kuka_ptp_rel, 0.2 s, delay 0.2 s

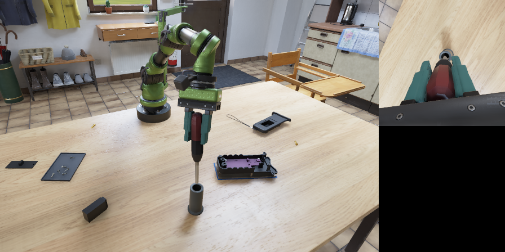R joints 42 44 -22 46 -20 88 -167, 342 -501 254, 4 -35 -94, -99 9 -7, 32. Camera 453 -982 584, -22 83 -52, 96 28 3

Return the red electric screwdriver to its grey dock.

PTP_REL {A1 0.56, A2 1.86, A3 0.59, A4 -0.41, A5 0.52, A6 -0.41, A7 0.18}
GRIP(0.0)
